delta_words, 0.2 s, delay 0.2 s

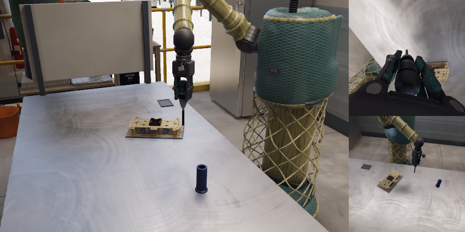R 33 471 1328, -1 100 0, -90 0 43, 35. Base. Camera 750, 0 39 92, 100 1 0

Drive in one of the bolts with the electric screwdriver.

R left 17 down 18 away 95 tipaway 1 close 10 B500500500
